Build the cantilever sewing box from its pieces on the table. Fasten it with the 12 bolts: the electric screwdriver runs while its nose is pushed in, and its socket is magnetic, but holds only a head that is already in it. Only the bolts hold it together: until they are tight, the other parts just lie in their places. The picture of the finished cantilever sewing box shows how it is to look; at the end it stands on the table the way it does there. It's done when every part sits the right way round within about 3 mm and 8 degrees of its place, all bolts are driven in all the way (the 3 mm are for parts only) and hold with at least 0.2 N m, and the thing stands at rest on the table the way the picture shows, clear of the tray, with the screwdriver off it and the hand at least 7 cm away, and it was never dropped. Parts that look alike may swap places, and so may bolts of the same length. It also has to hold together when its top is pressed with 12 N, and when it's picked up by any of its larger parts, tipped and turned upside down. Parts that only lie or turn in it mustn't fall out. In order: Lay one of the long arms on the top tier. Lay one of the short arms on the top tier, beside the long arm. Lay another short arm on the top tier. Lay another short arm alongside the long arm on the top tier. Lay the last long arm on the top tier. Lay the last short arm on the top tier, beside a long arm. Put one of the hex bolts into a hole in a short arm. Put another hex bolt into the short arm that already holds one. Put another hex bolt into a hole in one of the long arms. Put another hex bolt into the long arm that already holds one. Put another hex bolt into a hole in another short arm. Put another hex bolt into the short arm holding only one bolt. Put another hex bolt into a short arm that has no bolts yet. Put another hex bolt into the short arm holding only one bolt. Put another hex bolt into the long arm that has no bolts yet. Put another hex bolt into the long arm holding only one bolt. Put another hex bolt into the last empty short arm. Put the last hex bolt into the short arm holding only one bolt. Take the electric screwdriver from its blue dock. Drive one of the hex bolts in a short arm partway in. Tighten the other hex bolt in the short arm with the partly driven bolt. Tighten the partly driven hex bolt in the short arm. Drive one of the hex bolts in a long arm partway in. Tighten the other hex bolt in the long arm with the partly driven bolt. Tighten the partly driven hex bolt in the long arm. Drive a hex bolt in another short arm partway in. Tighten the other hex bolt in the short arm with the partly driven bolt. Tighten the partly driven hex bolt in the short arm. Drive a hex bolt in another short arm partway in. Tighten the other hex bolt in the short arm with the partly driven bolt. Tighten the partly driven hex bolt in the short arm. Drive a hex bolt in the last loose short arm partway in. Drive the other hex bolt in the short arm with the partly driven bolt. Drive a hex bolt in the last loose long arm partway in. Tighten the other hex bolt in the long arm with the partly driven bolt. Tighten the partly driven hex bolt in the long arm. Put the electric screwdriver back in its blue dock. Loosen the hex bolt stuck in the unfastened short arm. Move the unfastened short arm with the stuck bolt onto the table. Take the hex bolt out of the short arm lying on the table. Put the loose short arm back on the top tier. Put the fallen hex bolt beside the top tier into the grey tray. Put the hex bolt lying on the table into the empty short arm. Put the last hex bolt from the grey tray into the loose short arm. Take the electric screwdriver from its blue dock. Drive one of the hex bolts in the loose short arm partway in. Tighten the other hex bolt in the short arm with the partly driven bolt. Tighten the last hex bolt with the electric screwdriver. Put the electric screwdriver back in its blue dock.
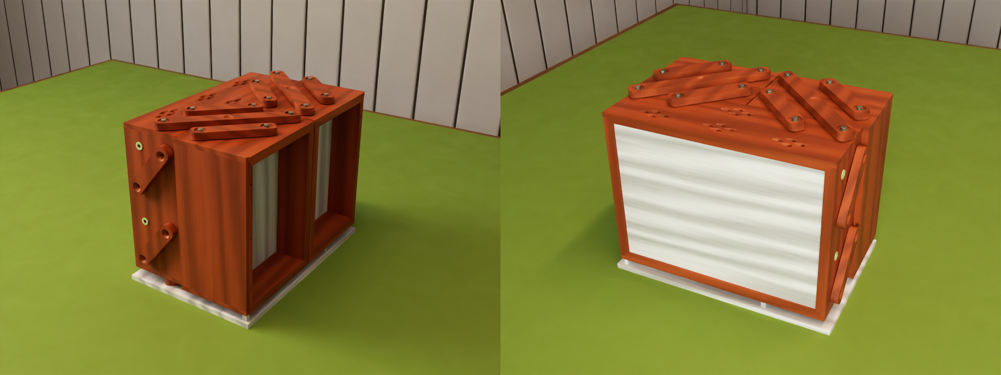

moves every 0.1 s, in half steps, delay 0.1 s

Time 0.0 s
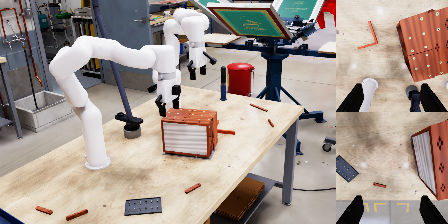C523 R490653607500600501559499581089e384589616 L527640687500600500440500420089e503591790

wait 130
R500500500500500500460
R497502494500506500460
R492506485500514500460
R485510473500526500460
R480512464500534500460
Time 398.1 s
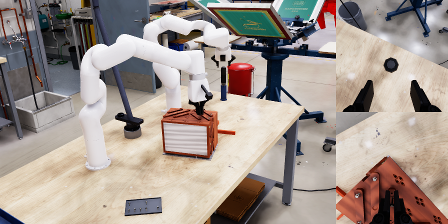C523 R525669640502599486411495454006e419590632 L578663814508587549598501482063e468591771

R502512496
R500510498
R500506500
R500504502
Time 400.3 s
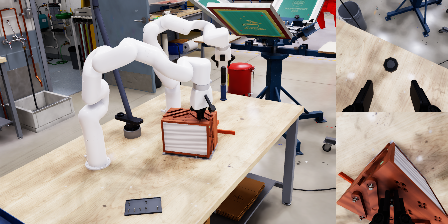C523 R525674638495598518411504454006e423592627 L578663814508587549598501482063e468591771

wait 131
R502498500
R502498500500500500507
hold
R500502500500500500515
R500500500500500500508
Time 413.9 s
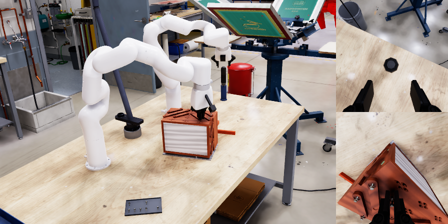C523 R526673638495598518411504454008e424592627 L578663814508587549598501482063e468591771

hold
hold
R500500500
hold
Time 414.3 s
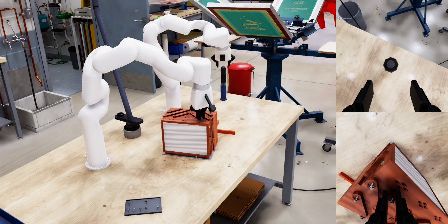C523 R526673638495598518411504454014e424592627 L578663814508587549598501482063e468591771

R500498500
R500492500
R500482500
R500472498
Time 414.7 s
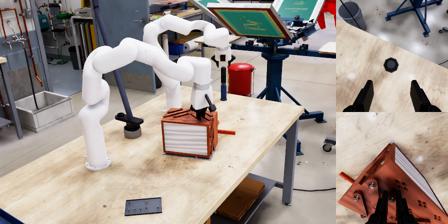C523 R526672638495598518411504454014e424592627 L578663814508587549598501482063e468591771

R496470476494504497500
R492474440483508492500
R489484409475510488512
R486498399471510489500
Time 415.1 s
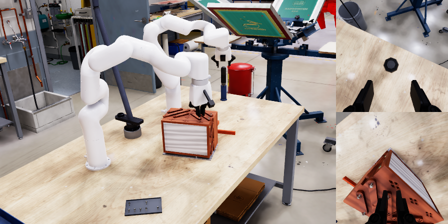C523 R525667631500599511410504457014e420591628 L578663814508587549598501482063e468591771

R486502393467512487500
R485506389467512487500
R484512391465512489500
R478516392465512489500
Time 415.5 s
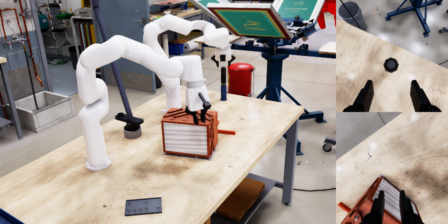C523 R522667609508599489407503463026e413589628 L578663814508587549598501482063e468591771

R470522398465512489500
R464528401467512489500
R459536407467512491500
R453538406465512491500
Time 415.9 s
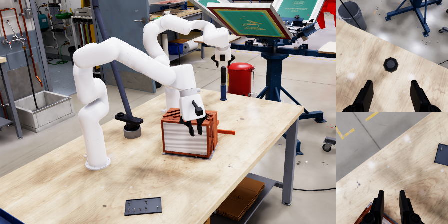C523 R516672588513593465404502471026e408587629 L578663814508587549598501482063e468591771

R450542414467510493500
R442550417467510493500
R440552423469510493500
R437554428469510495500
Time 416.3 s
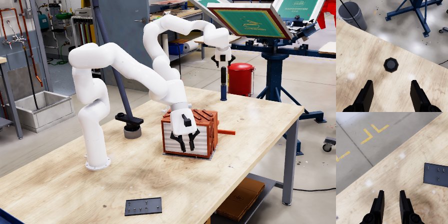C523 R505681570514582444402501478026e405587628 L578663814508587549598501482063e468591771

R435556432472510497500
R434560440474508497500
R434560440474508497500
R432562440474508497500
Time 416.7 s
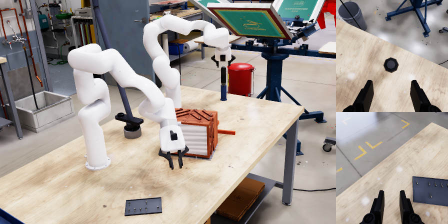C523 R492692556512569429401501485026e407587626 L578663814508587549598501482063e468591771

R436564442472508497500
R434566440474510499500
R443568447476508498500
R451566452478506498500
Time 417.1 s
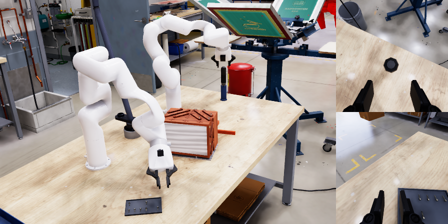C523 R478706544508555417400500491026e414590620 L578663814508587549598501482063e468591771

R465562471484504500500
R482548484
R497528494
hold
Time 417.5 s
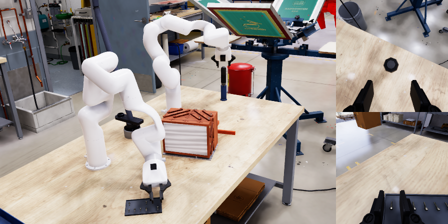C523 R472717539506547412400500493026e425595613 L578663814508587549598501482063e468591771

hold
R500500500
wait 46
R500502502500500500484
R500506502500494500500
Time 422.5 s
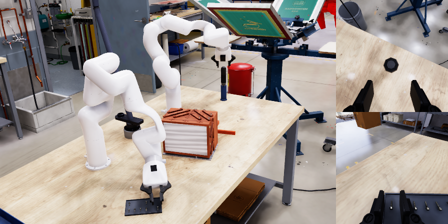C523 R472718538506547412400500493026e426596612 L578663814508587549598501482063e468591771

R500510502500488500500
R498512500500488500500
R500512500500490500500
R502510502500494500500
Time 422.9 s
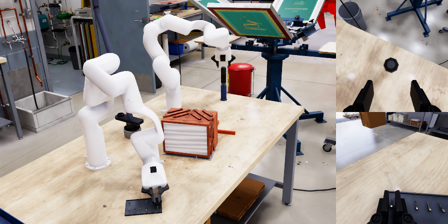C523 R473720539512547412401500486010e426596611 L578663814508587549598501482063e468591771

R500510500
R500506500500498500500
R500506500
R500500500
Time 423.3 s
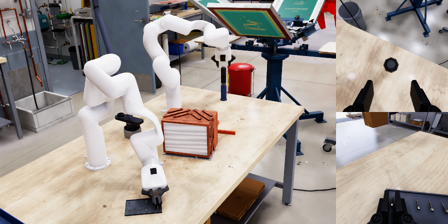C523 R472721539514547413401500484010e427597610 L578663814508587549598501482063e468591771

hold
hold
hold
hold
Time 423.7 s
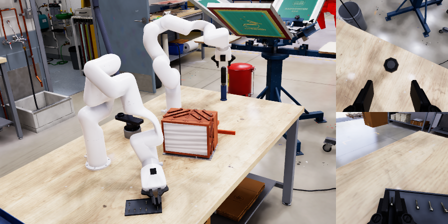C523 R472722539514547413401499484010e427597610 L578663814508587549598501482063e468591771

hold
hold
hold
R498500498
